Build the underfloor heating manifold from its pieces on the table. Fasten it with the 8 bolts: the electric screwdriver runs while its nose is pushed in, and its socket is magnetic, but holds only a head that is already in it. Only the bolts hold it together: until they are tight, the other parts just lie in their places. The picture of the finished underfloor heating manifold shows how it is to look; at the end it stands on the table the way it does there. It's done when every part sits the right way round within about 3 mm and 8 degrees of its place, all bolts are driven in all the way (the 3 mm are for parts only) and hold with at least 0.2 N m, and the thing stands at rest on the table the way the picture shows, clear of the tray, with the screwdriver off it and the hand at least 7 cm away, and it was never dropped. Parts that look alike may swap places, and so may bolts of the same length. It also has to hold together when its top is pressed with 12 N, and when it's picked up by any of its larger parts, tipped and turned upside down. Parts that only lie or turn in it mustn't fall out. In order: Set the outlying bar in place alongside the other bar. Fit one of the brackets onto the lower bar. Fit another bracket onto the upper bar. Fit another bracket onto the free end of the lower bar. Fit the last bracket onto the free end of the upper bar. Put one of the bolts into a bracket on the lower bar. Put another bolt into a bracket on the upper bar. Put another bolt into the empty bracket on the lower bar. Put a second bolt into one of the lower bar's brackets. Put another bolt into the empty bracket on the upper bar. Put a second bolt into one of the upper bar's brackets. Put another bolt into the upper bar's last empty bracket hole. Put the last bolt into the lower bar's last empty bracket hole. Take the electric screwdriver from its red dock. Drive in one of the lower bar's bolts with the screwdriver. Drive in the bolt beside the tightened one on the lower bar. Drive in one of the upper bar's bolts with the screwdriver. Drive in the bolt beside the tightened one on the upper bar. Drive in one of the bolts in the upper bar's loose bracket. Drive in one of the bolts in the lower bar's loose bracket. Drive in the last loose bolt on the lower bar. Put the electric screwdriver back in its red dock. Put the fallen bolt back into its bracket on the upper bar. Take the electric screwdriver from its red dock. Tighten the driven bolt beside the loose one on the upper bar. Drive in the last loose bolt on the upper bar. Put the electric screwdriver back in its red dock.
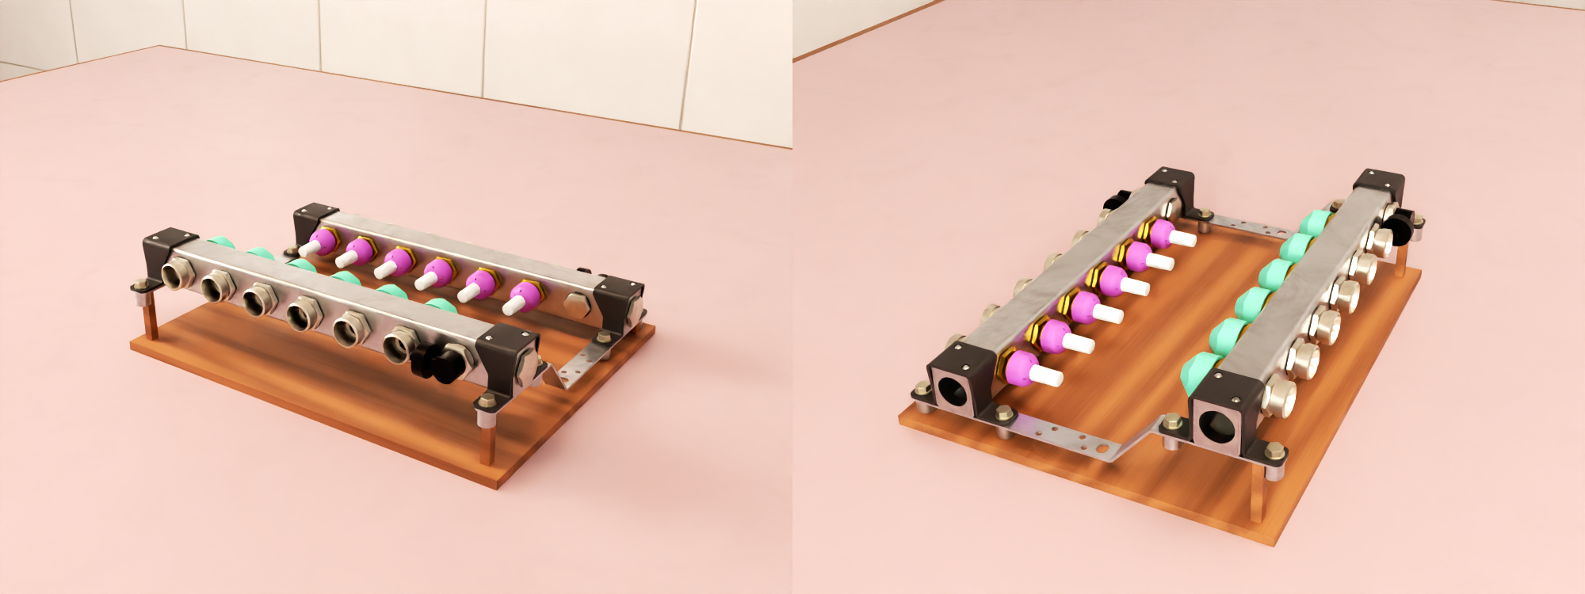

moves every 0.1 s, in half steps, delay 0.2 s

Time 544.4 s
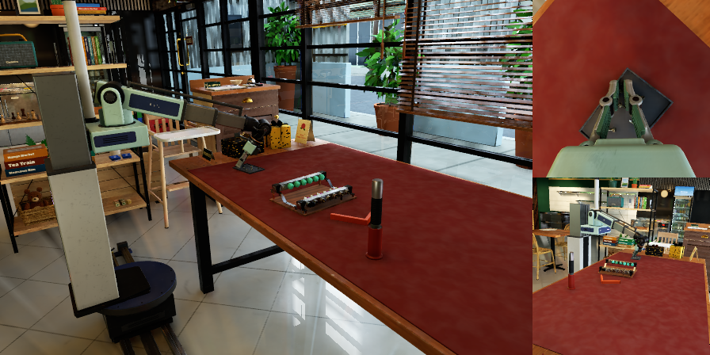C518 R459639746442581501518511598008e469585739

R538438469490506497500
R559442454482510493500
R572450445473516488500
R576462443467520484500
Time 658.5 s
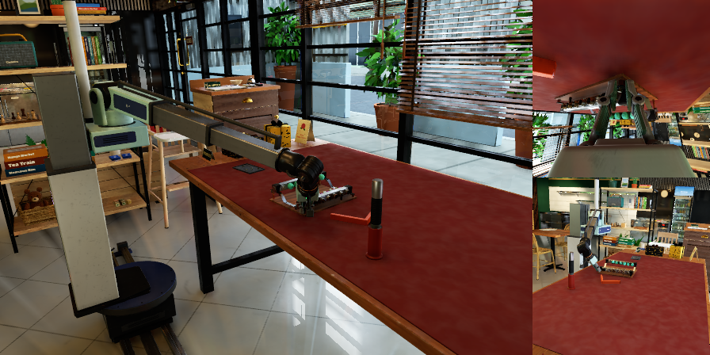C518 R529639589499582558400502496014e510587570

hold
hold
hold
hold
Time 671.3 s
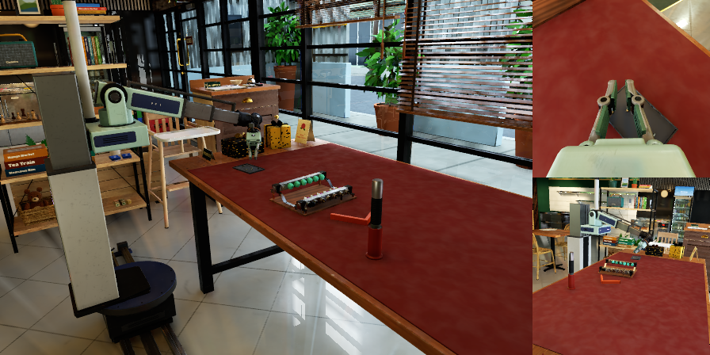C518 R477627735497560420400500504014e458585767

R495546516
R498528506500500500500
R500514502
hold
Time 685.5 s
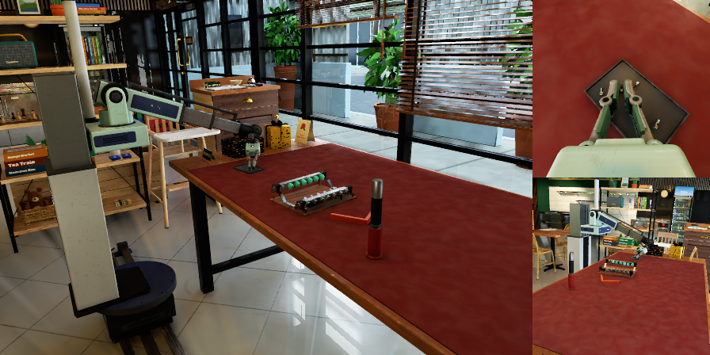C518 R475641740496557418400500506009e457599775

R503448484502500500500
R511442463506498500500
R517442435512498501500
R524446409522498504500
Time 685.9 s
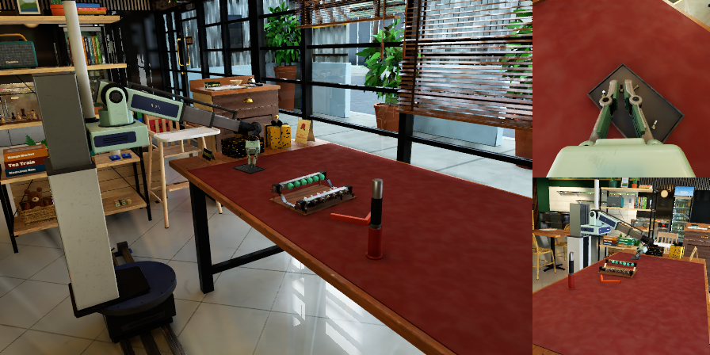C518 R475635739496558419400500506009e457593772

R530452386532498504500
R535458374540496505500
R535466368544494503500
R535472366546494503500
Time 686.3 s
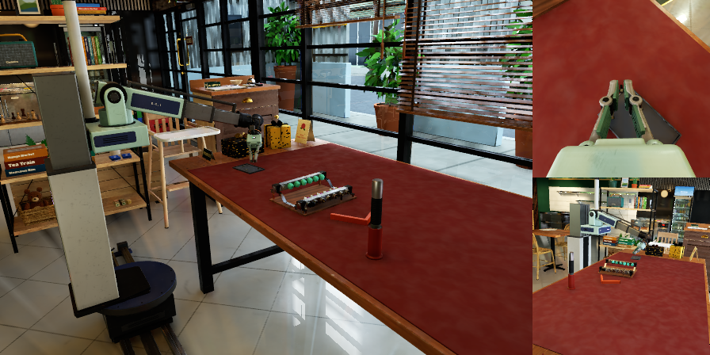C518 R479627725495567426400498505009e461580754

R534478362546494503500
R536480362546494503500
R536480360546494501500
R538482362546494501500
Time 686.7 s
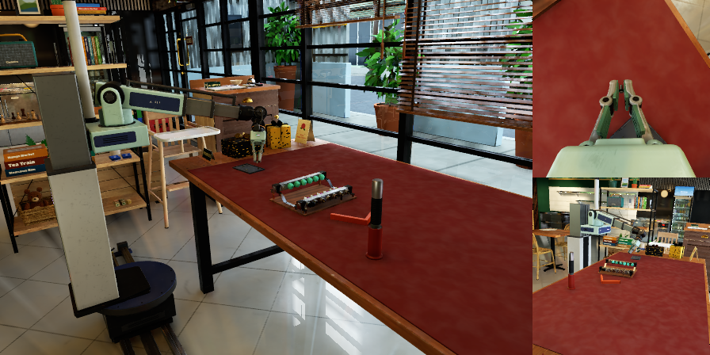C518 R484623706495582443400494501009e463571733

R538482362546494501500
R538484362546494501500
R538484362546494501500
R538486362548492499500
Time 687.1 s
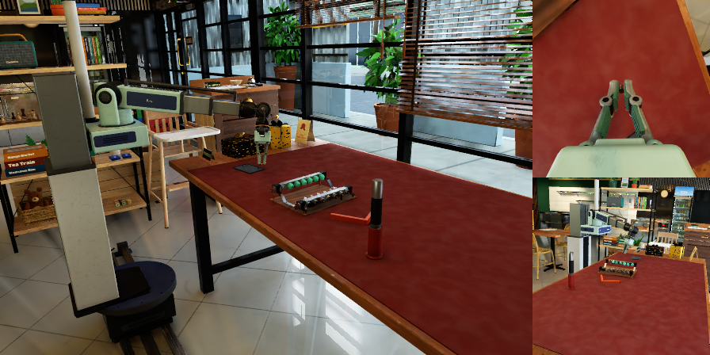C518 R490620684494594465400493497009e468563703

R538488364548492499500
R538488364548492499500
R540488364546494499500
R540490362546494497500
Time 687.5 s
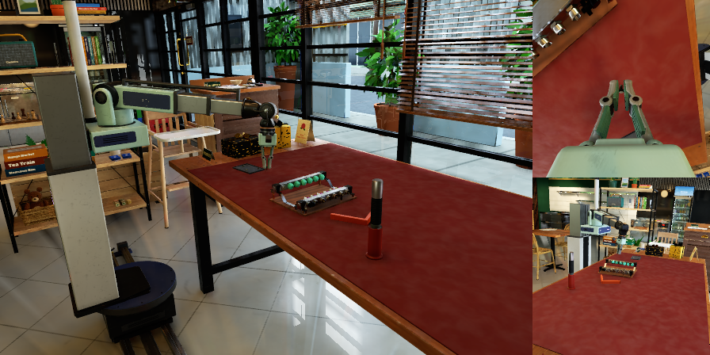C518 R495618662494599490401493491009e475559673

R538494360546494497500
R536502364544494497500
R535510370538494499500
R532522388528496498500
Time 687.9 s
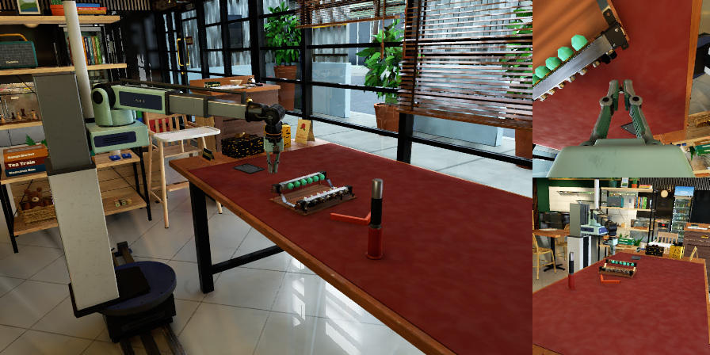C518 R502617641495599516401497486009e482558641

R526534412518498499500
R516544443510498499500
R508548472
R503546492
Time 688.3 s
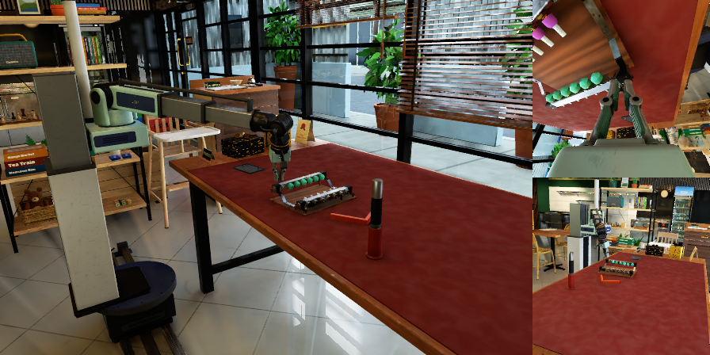C518 R507621621495594534401500483009e489565612

R500540502
R500530504
hold
hold
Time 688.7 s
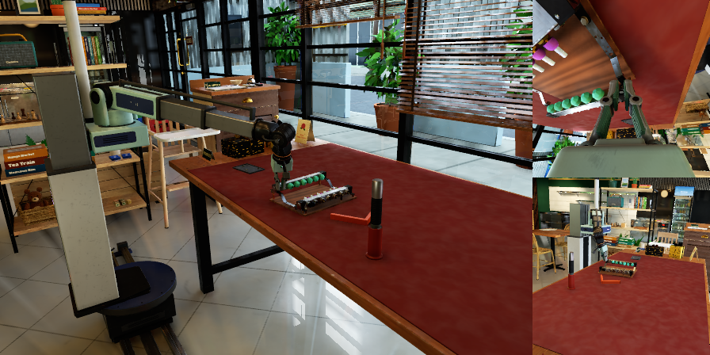C518 R508628619495594535401501483009e490571611

hold
hold
hold
hold
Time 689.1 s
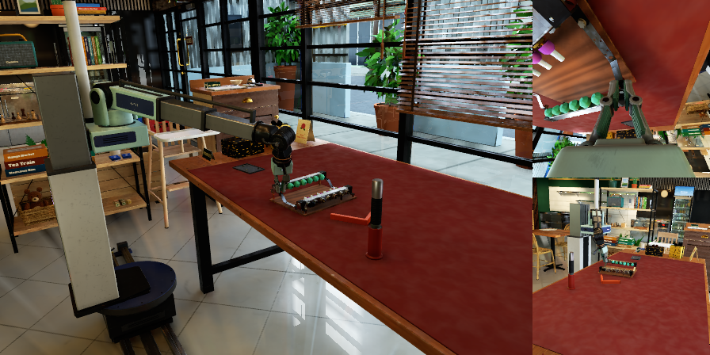C518 R507629619495594535401501483009e489572611

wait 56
R498500500
R498502500
R498504502498500498500
hold
R500504502
R500504500
hold
R500504500
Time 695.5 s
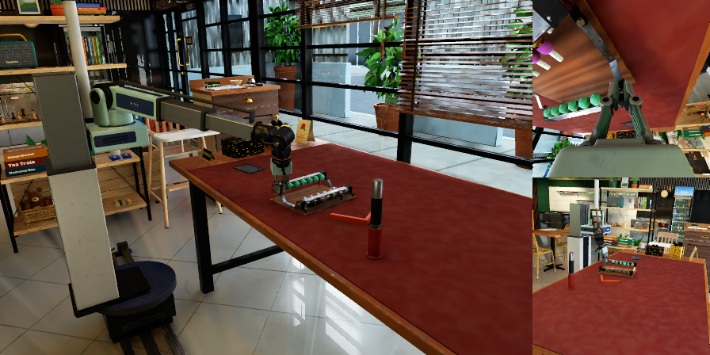C518 R507630619496594534402502483009e489572612

R500504500
R500506500
R500508500
R500508500
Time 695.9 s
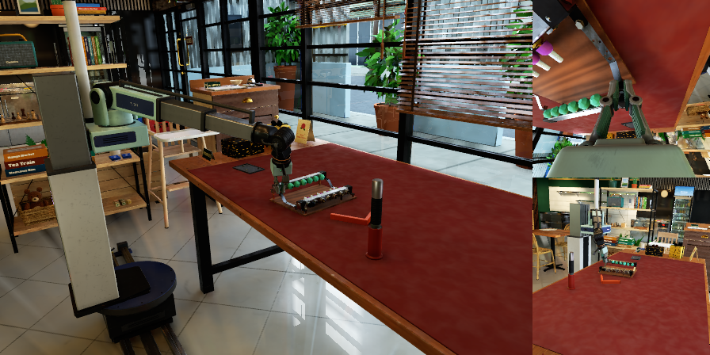C518 R507630619496594534402502483009e489573612

hold
hold
hold
hold
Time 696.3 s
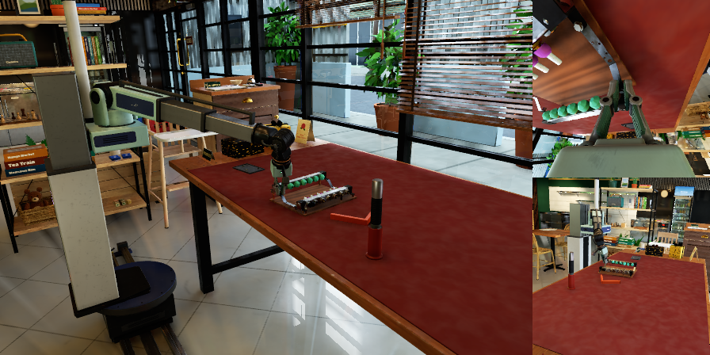C518 R507631619496594534402502483009e489574612

hold
hold
hold
hold
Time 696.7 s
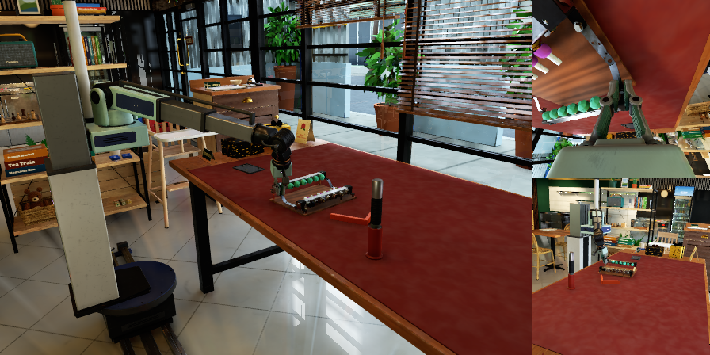C518 R507632619496594534402502483009e489574612

hold
hold
hold
hold
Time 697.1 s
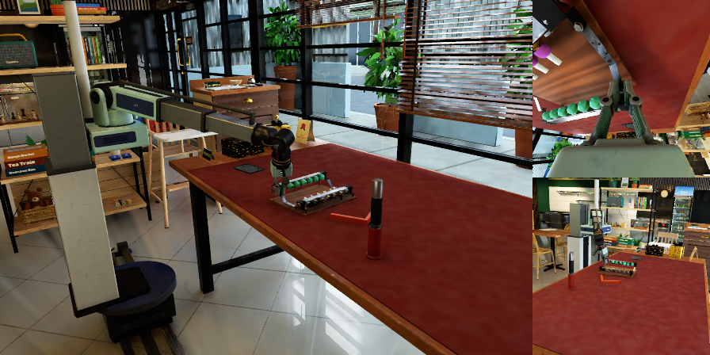C518 R507632619496594534402502483009e489574612

hold
hold
hold
hold
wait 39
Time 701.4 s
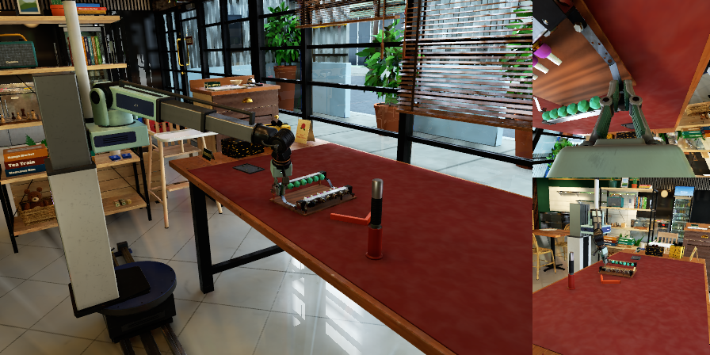C518 R507632619496594534402502483009e489574612

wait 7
R500500500500500500514
R500500500500500500505
hold
hold
hold
hold
hold
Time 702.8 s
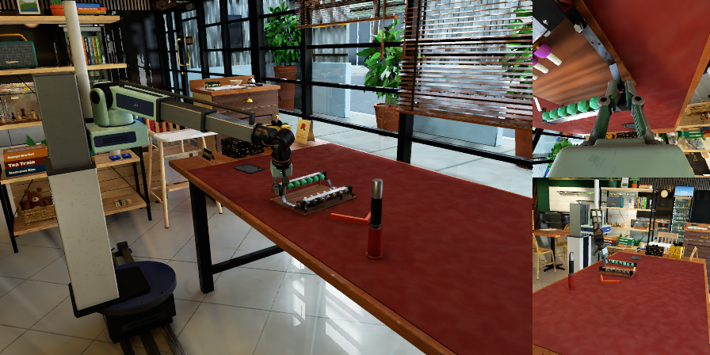C518 R507632619496594534402502483014e489574612

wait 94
R500498500
R500490498
R500476496
R501458492
R498446494
R493440508
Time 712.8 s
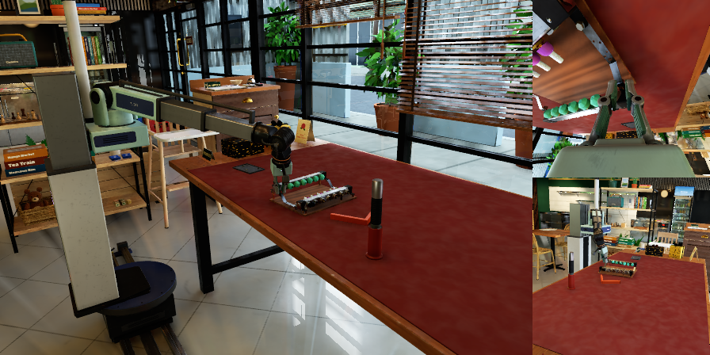C518 R507629619496594534402502483014e489573612

R486442529498502502500
R475452564494506506500
R467464596489510509500
R460476619483516513500
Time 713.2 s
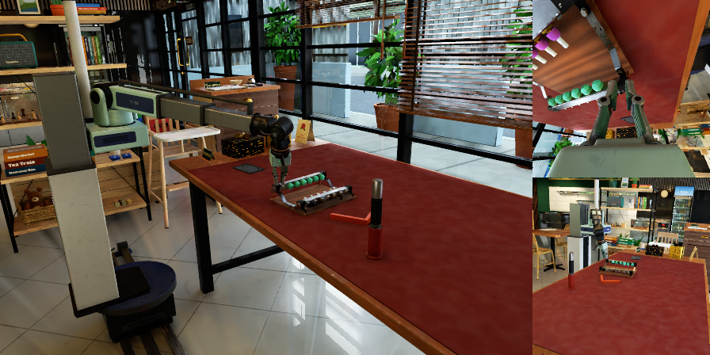C518 R506620621496594534401501483014e488565613

R455486629477520516500
R454496635475524518500
R456502637473526518500
R456506637471526518500
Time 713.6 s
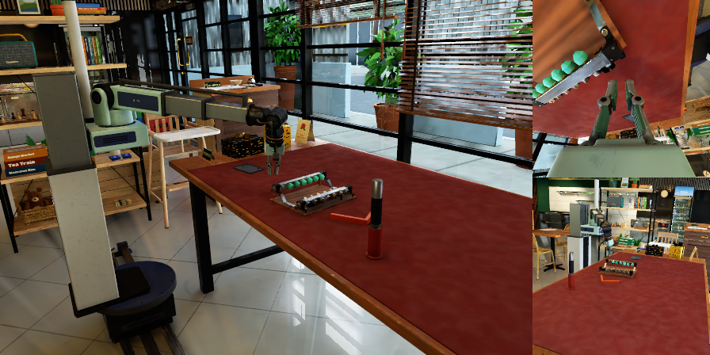C518 R500617639492596525401493492014e483559631

R456508637471526516500
R454508637469526516500
R454508637469526514500
R454510639469526514500
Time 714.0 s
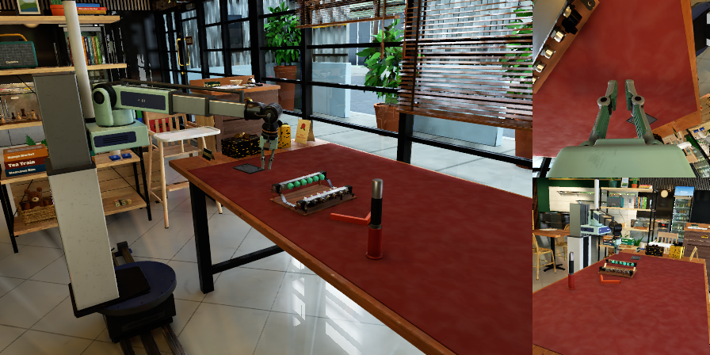C518 R492618663484598509402483511014e478559664

R456510639469526512500
R454512639469526512500
R454512637467526512500
R452512637467526510500
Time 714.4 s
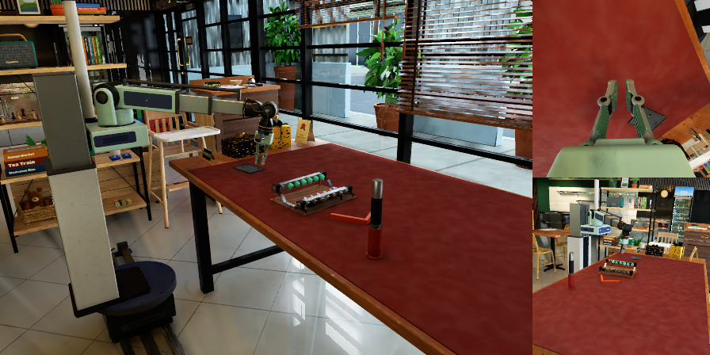C518 R486619683479598497405480525014e474560684

R454512637465526510500
R454512637465526508500
R454512637466526506500
R454514635466524506500
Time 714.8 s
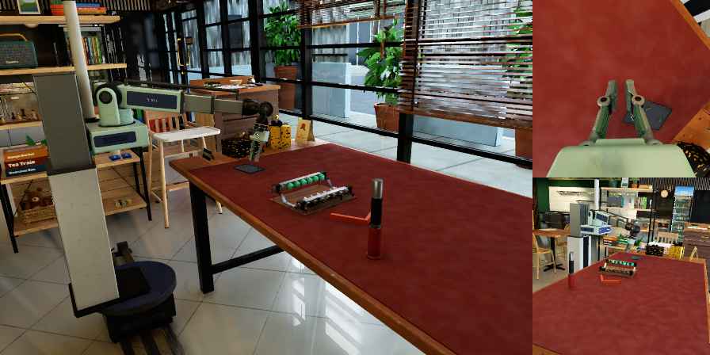C518 R479621705472594482411482542014e471563709

R454516635466524504500
R456520635466524504500
R457526633466522502500
R459532625472520502500
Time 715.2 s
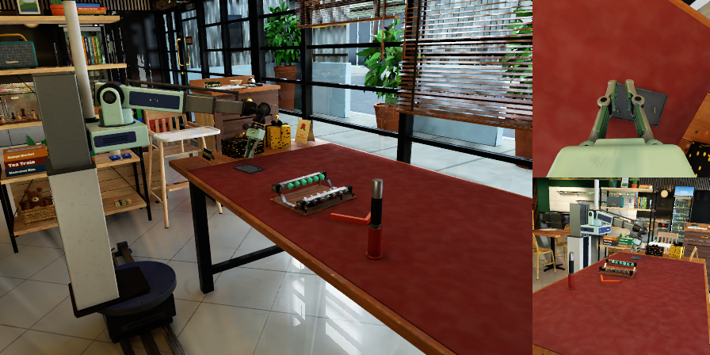C518 R472623726467589469418490557014e468567735

R460540613478516502500
R467546594486510501500
R477550573490506501500
R487550545
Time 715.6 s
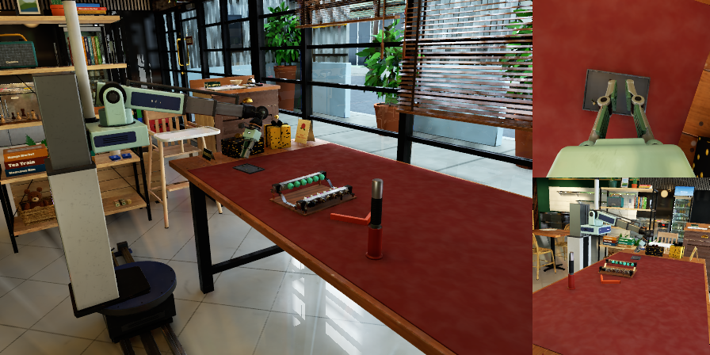C518 R465629748462583458425499566014e464576761

R494544524
R497530510
R498516504
hold
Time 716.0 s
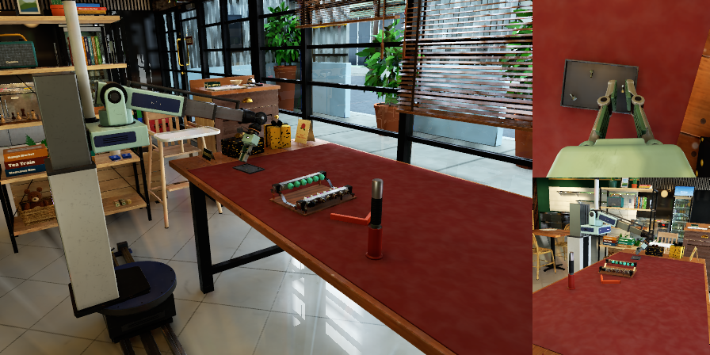C518 R463636753462582457426501567014e464582767

hold
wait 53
R500502500
R500506500
R502512500
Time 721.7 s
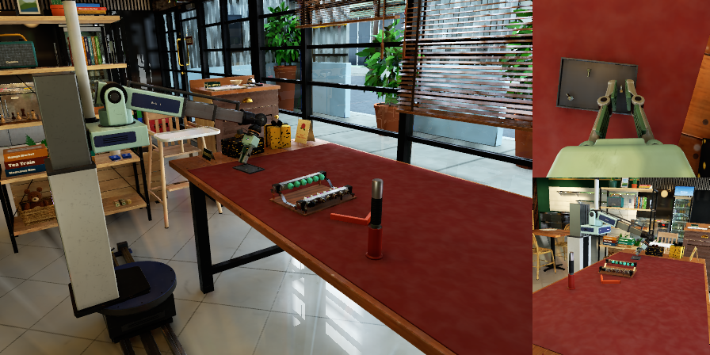C518 R463637754462582457426500567014e464584767

R502514502500498500500
R500514502
R500512500
R500510500
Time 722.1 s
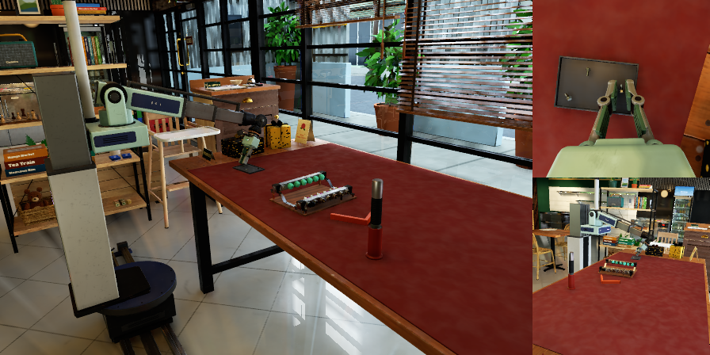C518 R463639754462582457425500567014e464585768

R500510498
R500508500
R500506500
R500504500
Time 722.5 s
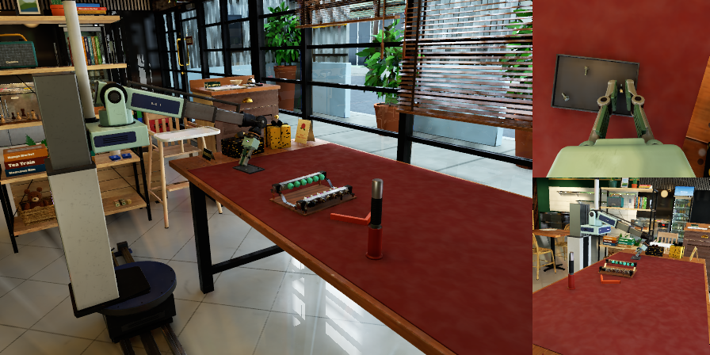C518 R463640754462582457425500566014e464586768

hold
R500502500500500500487
hold
hold
hold
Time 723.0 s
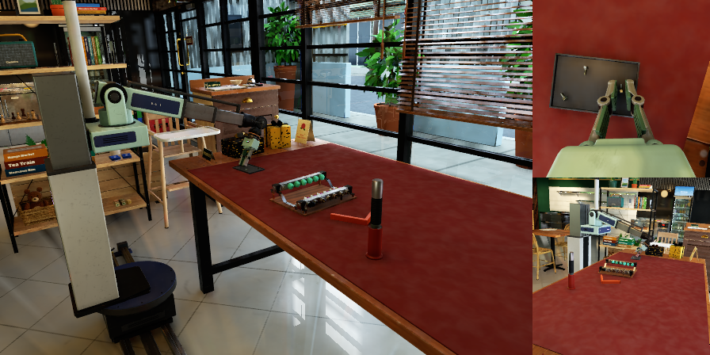C518 R463641754462582457425500566014e464587768

hold
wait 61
R498490500
R500476498
R503458490500502498500
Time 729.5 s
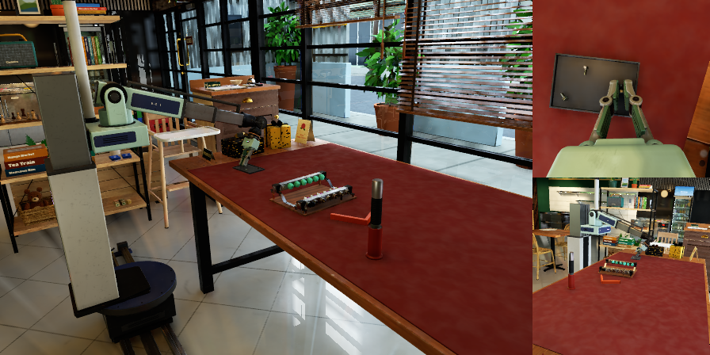C518 R463641754462582457425500566009e464587768

R506446476500502496500
R513440451499506490500
R519440425497510482500
R523448405496514472500
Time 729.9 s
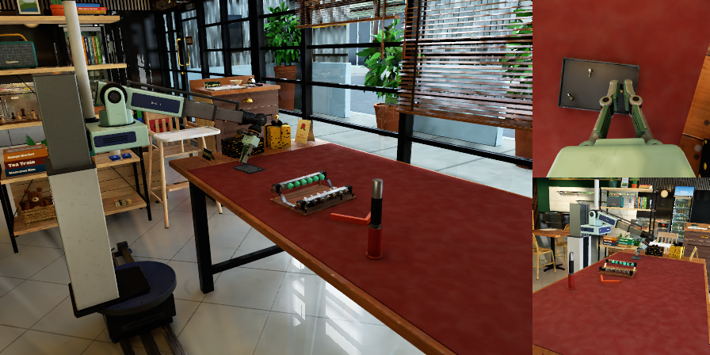C518 R464636753462582457426501567009e463582766

R523456395497518464500
R524466393497522460500
R524474393497524458500
R526480392499524456500
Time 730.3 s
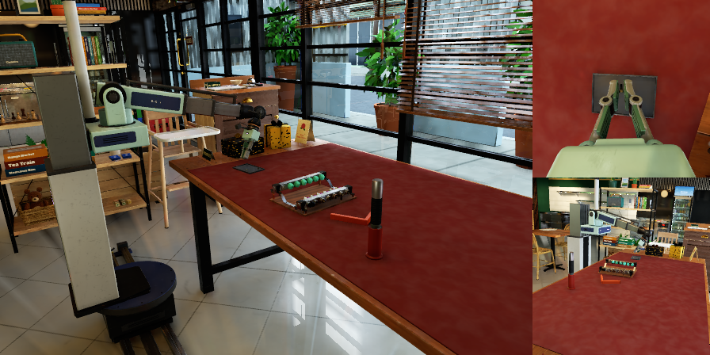C518 R467627739470586458431511572009e461573754

R526482392499524456500
R526484392501526456500
R524486391501526456500
R524490391503526456500
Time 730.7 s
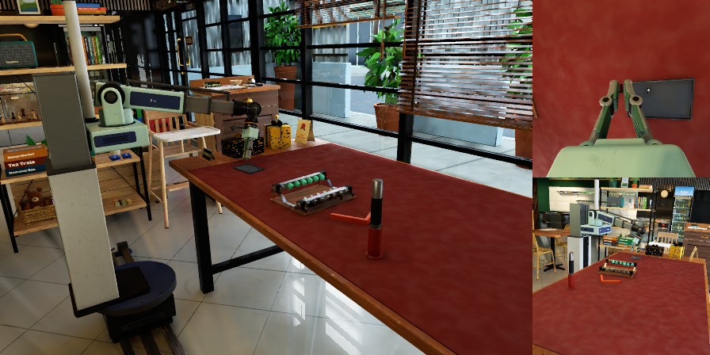C518 R471623720488591461448527581009e454566734

R524490391505526456500
R526490392507526456500
R526488392509526457500
R526488392509526457500
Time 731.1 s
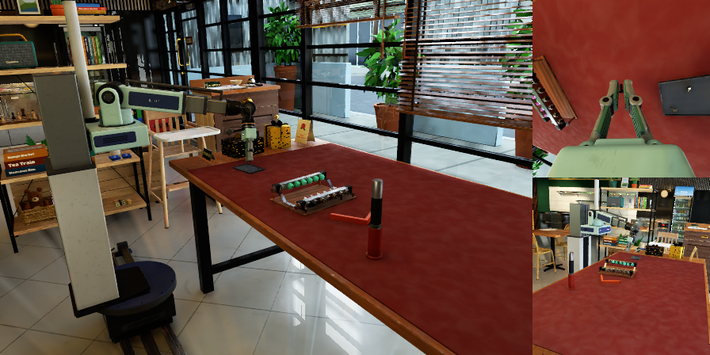C518 R475621705502593464465535587009e449564722

R524488393511526457500
R524488393511526457500
R526488392513526459500
R528488392515526459500
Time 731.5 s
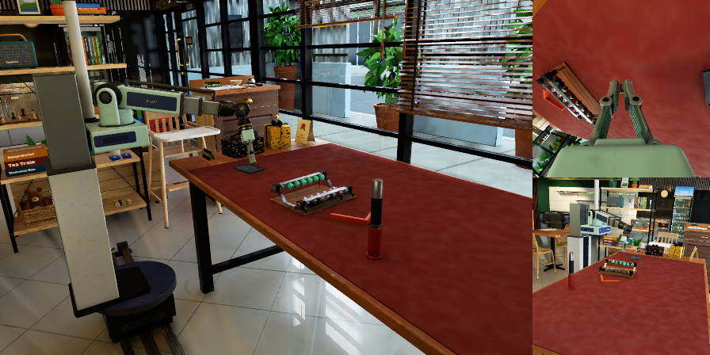C518 R479619686521592468488535593009e442562702

R528490392517526459500
R528492392517524459500
R528494392517524459500
R528496392519524459500
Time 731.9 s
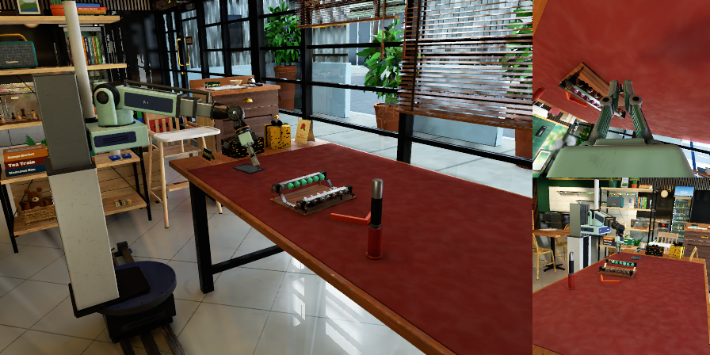C518 R483618669537589472509527596009e438563686

R530500392521524459500
R532508388521522463500
R536516386518518467500
R535528398514514475500
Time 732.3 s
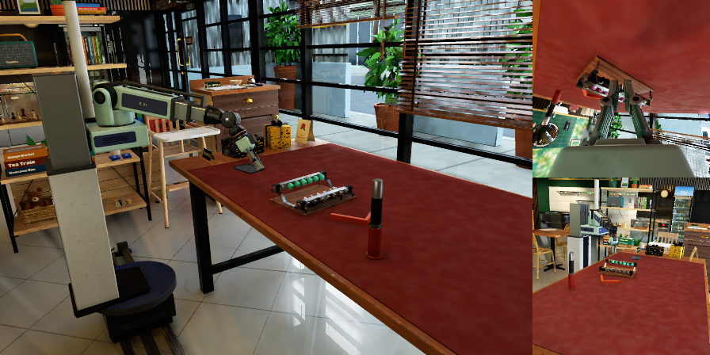C518 R487617654550583475524515596009e435565674

R532540418509510485500
R524548446505506490500
R518550469502502496500
R511546487
